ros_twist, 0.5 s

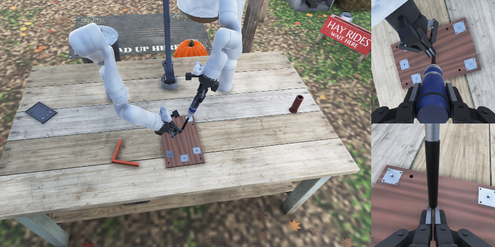R 409 -1 832, -18 68 -71, 97 26 0, 2. L 383 88 1007, 11 -34 -93, -94 25 -21, 34. Camera 1171 -114 1844, -61 12 -78, 15 99 3

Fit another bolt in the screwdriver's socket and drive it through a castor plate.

right_twist: {linear: {x: 0.000, y: 0.000, z: 0.000}, angular: {x: 0.00, y: 0.00, z: 0.00}}
right_gripper: {position: 0.016}
left_twist: {linear: {x: 0.000, y: 0.000, z: 0.000}, angular: {x: 0.00, y: 0.00, z: 0.00}}
left_gripper: {position: 0.000}
